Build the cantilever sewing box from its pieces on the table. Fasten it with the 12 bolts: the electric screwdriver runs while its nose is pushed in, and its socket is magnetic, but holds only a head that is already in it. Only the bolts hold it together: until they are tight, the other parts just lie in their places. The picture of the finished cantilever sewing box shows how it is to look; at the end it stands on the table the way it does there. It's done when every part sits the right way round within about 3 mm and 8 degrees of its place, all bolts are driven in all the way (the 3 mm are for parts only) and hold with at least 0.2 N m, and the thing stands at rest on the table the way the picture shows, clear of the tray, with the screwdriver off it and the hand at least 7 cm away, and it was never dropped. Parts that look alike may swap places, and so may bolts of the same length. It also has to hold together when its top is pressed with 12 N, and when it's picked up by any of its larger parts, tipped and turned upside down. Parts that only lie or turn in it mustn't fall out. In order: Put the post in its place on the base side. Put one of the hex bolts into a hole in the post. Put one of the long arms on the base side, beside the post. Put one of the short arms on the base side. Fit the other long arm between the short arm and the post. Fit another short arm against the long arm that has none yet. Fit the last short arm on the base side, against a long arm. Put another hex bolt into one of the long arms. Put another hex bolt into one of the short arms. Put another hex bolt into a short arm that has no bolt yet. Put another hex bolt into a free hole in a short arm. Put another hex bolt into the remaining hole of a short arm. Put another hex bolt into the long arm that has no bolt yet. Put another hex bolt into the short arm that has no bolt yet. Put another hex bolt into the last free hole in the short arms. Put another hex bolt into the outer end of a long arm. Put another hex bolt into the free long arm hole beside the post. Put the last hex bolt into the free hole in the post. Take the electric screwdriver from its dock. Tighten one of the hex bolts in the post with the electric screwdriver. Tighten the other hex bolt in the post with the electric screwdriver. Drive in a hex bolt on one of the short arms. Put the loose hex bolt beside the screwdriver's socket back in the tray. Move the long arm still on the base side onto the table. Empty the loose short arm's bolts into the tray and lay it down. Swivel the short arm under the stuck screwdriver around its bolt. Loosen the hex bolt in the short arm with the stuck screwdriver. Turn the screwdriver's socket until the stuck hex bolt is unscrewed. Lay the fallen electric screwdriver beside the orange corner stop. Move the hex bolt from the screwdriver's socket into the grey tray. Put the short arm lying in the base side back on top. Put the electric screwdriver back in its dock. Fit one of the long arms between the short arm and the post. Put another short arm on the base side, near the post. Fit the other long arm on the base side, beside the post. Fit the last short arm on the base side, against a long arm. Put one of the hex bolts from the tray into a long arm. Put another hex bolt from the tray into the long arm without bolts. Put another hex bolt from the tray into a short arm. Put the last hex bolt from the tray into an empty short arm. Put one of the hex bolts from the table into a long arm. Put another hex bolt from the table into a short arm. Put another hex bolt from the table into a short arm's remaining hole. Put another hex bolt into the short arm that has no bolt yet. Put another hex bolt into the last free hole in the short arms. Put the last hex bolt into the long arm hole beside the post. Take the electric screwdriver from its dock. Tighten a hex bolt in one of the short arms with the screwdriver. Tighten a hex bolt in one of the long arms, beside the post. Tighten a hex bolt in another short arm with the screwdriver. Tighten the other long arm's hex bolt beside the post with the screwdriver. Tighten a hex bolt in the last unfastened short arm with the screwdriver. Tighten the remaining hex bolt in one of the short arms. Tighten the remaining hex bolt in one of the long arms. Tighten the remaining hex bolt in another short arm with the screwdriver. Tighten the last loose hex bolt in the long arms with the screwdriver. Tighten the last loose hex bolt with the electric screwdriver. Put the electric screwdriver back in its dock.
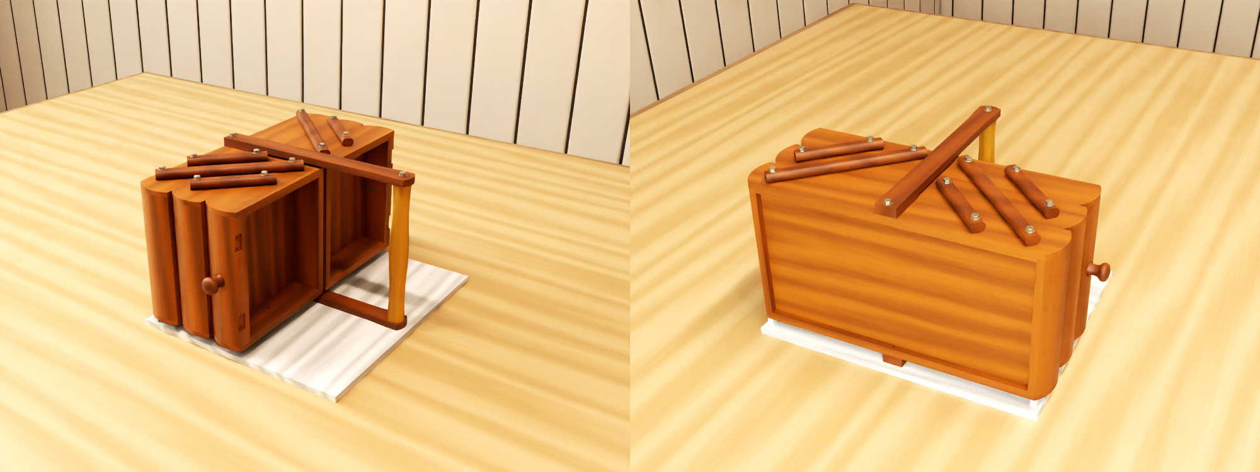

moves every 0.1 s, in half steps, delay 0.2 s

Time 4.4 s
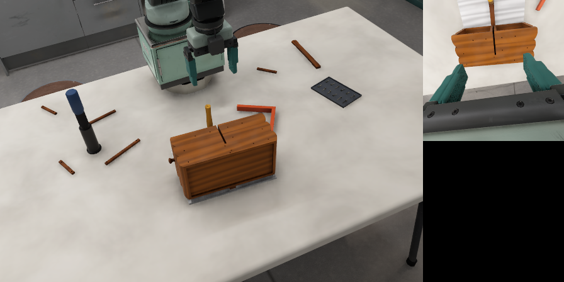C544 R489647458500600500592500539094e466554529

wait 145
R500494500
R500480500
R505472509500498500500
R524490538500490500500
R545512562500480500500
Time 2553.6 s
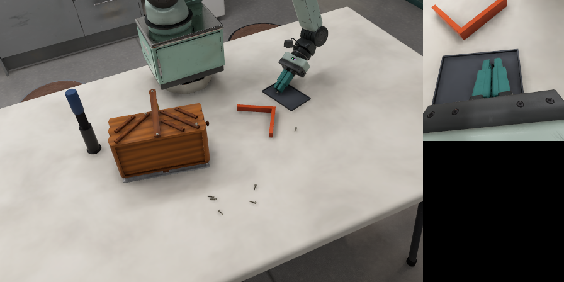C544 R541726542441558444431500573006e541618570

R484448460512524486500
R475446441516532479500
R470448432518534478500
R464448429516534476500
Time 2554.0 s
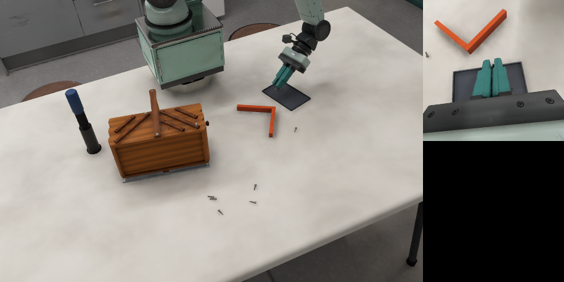C544 R537716534439567457443500582006e536604559

R460450428514534476500
R457454431512532478500
R453454429509530478500
R449454428509530478500
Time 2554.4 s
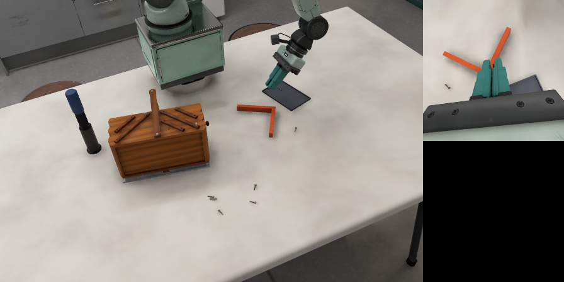C544 R529705519445581481465498594006e522586540

R444458432508528479500
R440460433505526479500
R437460436505526479500
R431460438503526480500
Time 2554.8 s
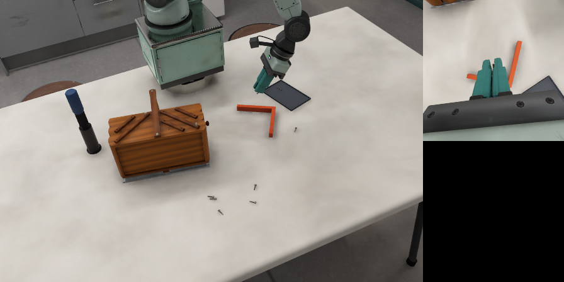C544 R517695503457590496485497599006e505574528

R427462442502524482500
R420460444501524480500
R421462451501524480500
R418464453499524479500
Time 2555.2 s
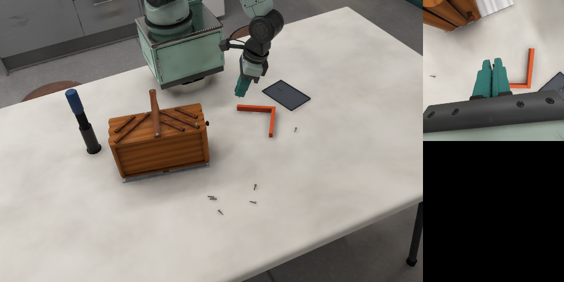C544 R502687490472596505504496600006e485565522

R418466459498524480500
R415470465496524481500
R408474466496526479500
R408482471495526477500
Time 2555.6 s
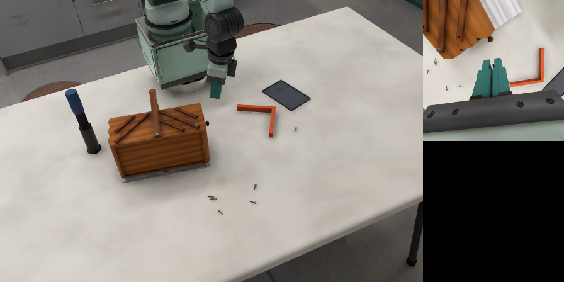C544 R483679480488599508522495598006e467558522

R407490477494526479500
R403496484492528477500
R400500487489530477500
R400502492488532476500
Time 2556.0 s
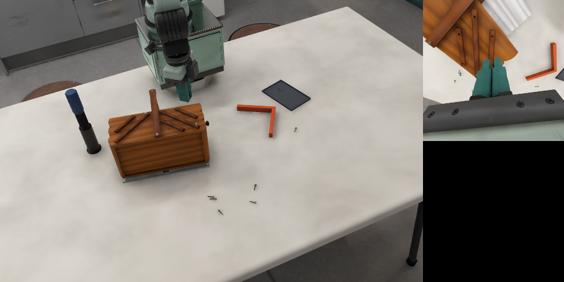C544 R462676475507600504540494591006e450555524

R402502498487532477500
R404504505485534475500
R404506508481536474500
R418512509481534477500
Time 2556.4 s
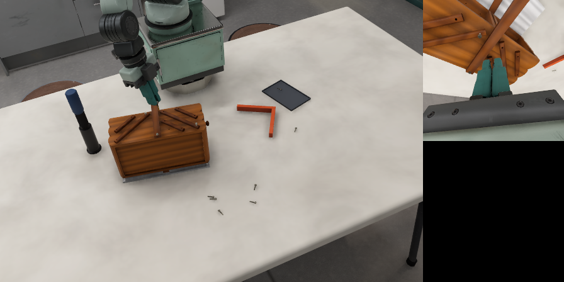C544 R440677474525596490561493579006e431555529

R433520510482530481500
R454522510486520488500
R479524506
R496520501499502499500
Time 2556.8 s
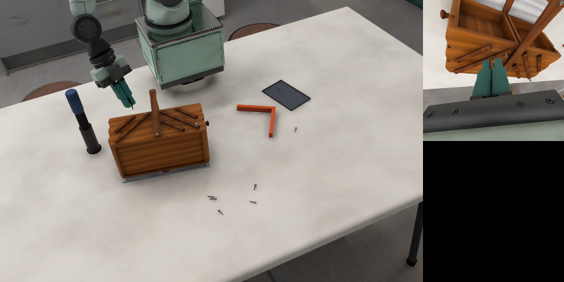C544 R426681476534589471575492565006e412559535

hold
hold
hold
hold
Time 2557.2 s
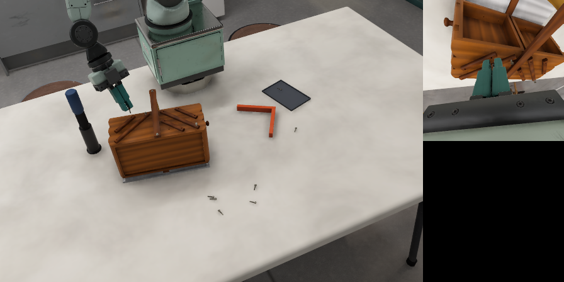C544 R425683476535589470576492565006e409561535

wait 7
R500502500
R500506500
R500508500
R500510500499500499500
R500510500
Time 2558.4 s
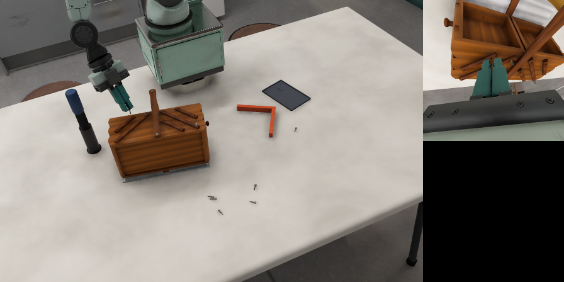C544 R425684476535589470576492565006e408561534

R499508501500500497500
R497508500
R499506499
R500504500
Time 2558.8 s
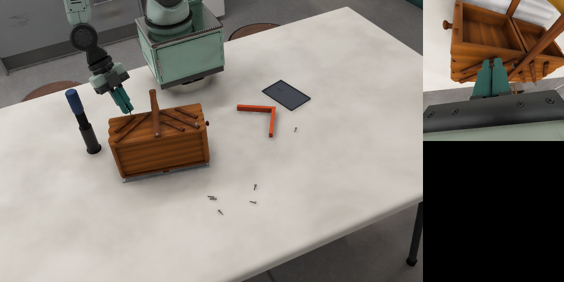C544 R425686476536588470576491565006e406563534

R500504500
R500504500
R500504500
R500504500
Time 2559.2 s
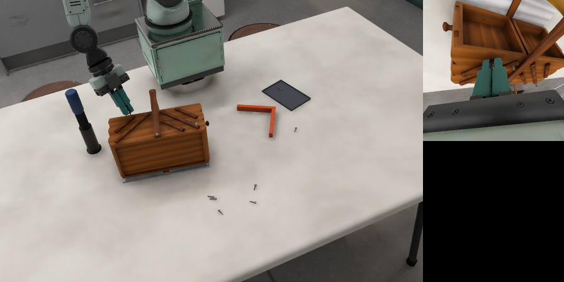C544 R425687476536588470576491565006e404564533

R500504500
R500504500
R501504501
R501504501
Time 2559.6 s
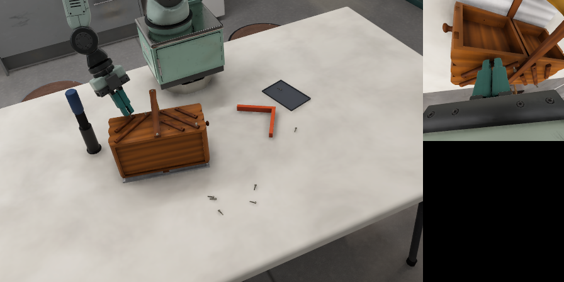C544 R425688476536588470576491565006e404565533

R501506501
hold
R500504500
R499504499
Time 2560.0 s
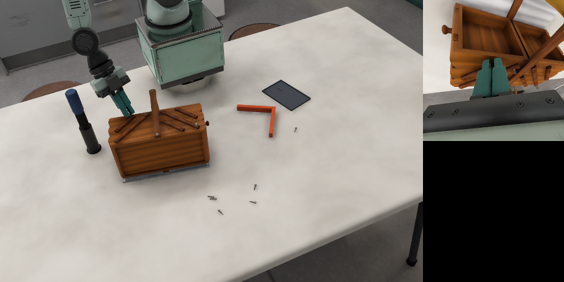C544 R425689476536588470576491565006e403566533

R500500500
hold
hold
hold
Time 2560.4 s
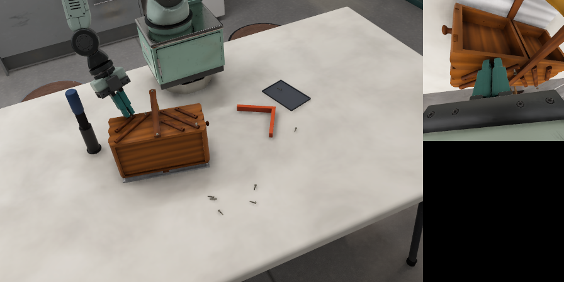C544 R425689476536588470576491565006e403566533

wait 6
R499502499499500499500
R499502499497500497500
hold
hold
hold
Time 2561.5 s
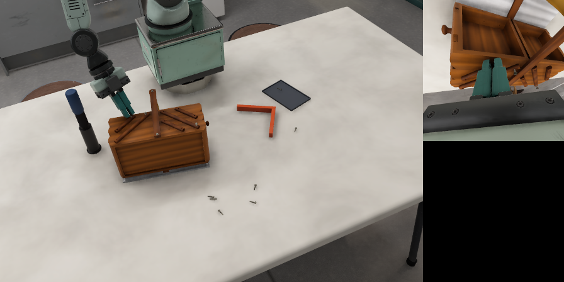C544 R425689476537588469576491565006e401567533

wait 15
R500500500500500500515
R500500500500500500507
hold
hold
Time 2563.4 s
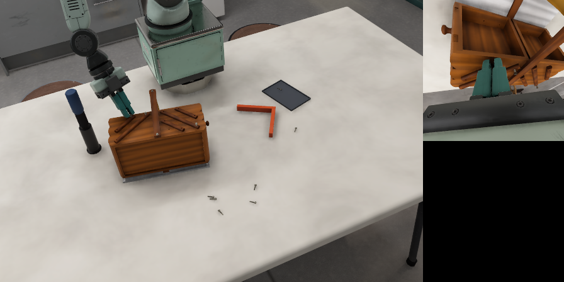C544 R425689476537587469576491565011e401567534

R500492500
R501476499
R516462496504500504500
R541454491514500512500
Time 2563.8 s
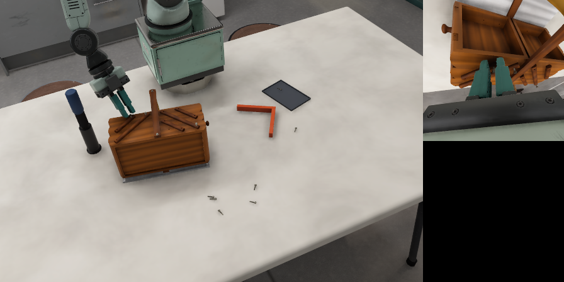C544 R425687476537587469576491565013e403565534

R568456485521500516515e625452473
R584474484523500519500e613470471
R595488488523498522500e606484467
R599496495523500522500
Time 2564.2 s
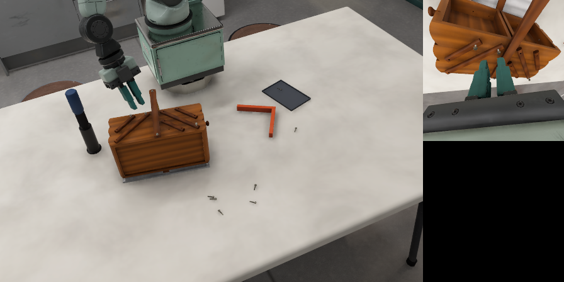C544 R438679473527594481576491564028e426556530

R599500500522500521500
R603502505522500518500
R606504511521500516500
R601504518519498518500
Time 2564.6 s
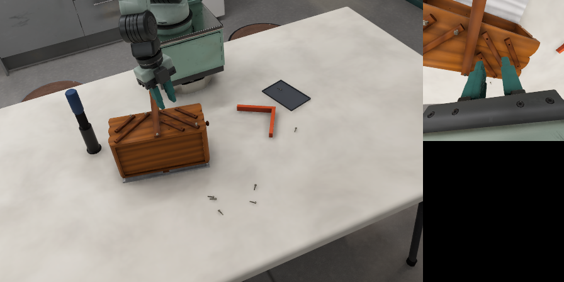C544 R460678473512599498577492563028e448555524

R602508525518498516500
R599512530516500515500
R596518536516500515500
R589522540516498515500
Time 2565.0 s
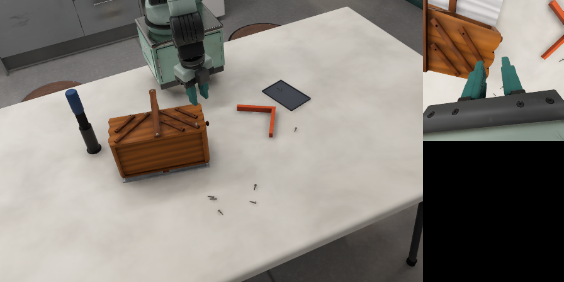C544 R480680478501600510578493563028e461558522

R589528545516498515500
R583532551515500513500
R582534555515500513500
R579534558516498515500
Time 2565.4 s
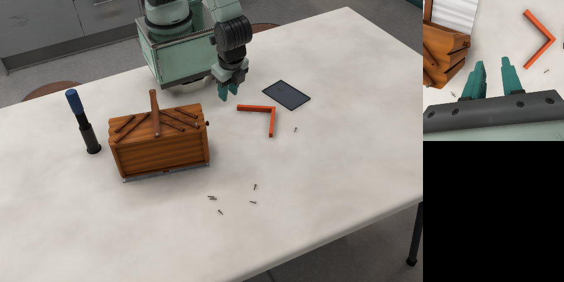C544 R502686489488596523578495563028e481566518

R577534562518498513500
R573536566516498515500
R570536572516498515500
R565536576516498515500
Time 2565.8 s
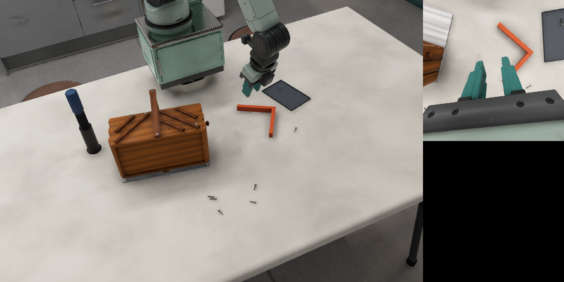C544 R518694502476591535578496563028e496576517

R558538577518498516500
R554540578519498518500
R551540581519498518500
R547542582521498519500
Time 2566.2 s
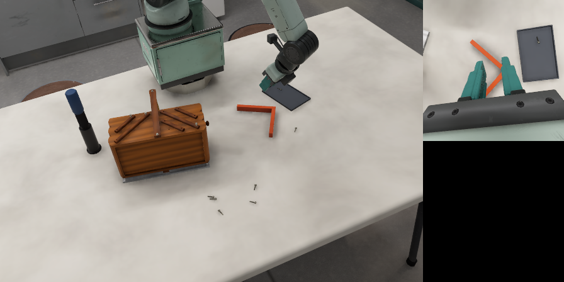C544 R531702520464581546577498564028e510589518

R541544585523498519500
R537546583523498519500
R529544572519498518500
R522544559516498515500
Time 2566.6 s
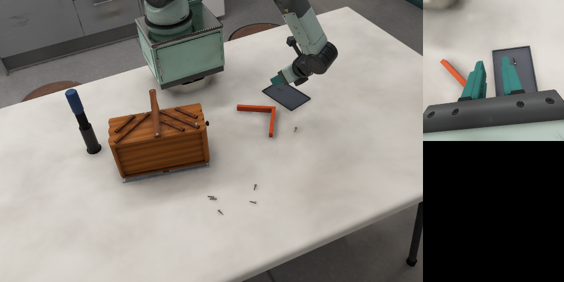C544 R540711538452566557576499565028e523607521

R512536536511500509500
R505530517
R501522504
R500510500500500500500
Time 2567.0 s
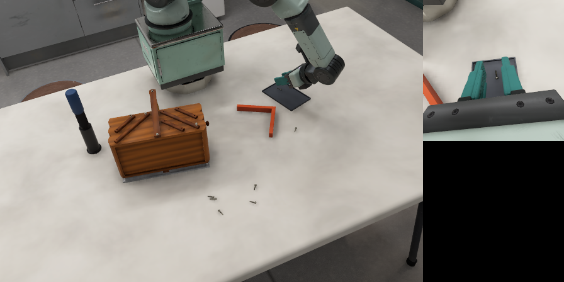C544 R543720547446557562575499566028e528620523

hold
hold
R499500499
hold
hold
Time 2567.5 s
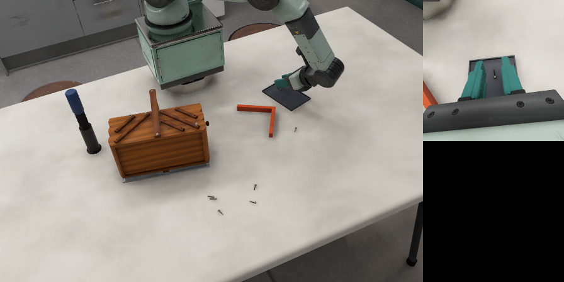C544 R543721547446557562575499566028e528622523

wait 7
R500500500500500500485
R500506500
R499518499
R499522499
R499520499
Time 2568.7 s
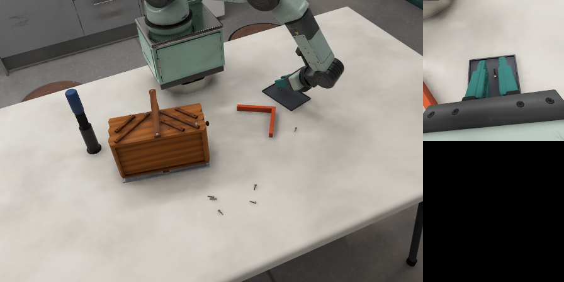C544 R543723547446557562575499566013e528623523

R501516499
R500512500
R500508500
hold
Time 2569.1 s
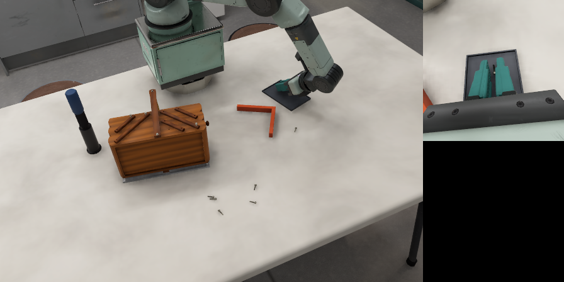C544 R543726547446557562575499566013e529627523

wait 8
R500502500500500500487
hold
hold
hold
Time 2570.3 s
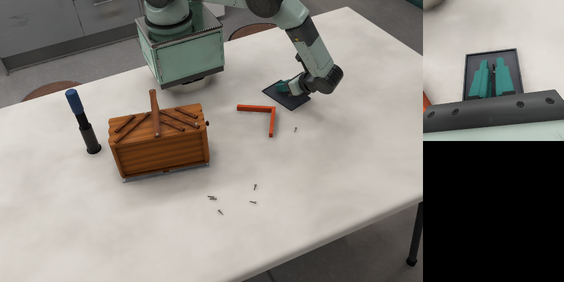C544 R543726547446557562575499566011e529627523

hold
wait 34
R500492500
R500476500499500499500
R496462481492512494500
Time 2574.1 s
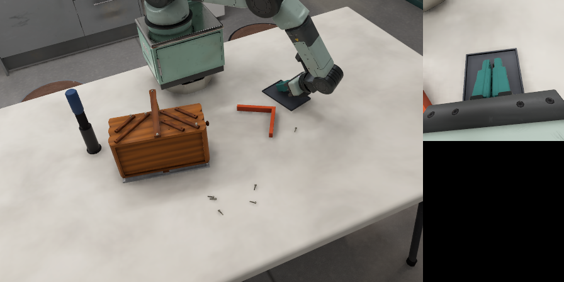C544 R543726547446557562575500566006e529626523

R490458457482530487500
R484458433475544482500
R477460423469548482500
R470458418467550485500
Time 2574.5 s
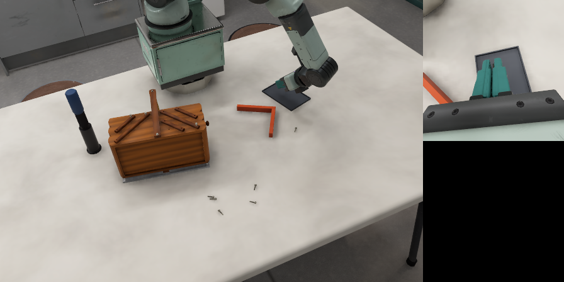C544 R541717538464569563587499550006e520609517

R466460420465548489500
R460460417464548490500
R459462421465546495500
R453462423465546497500
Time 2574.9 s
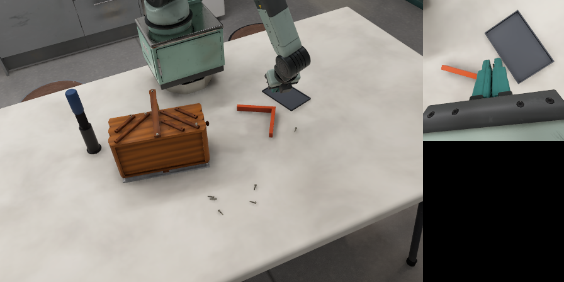C544 R534708520494586550599498515006e504587513

R446460422465546500500
R442460423466544505500
R439460429467542506500
R432460433467544509500
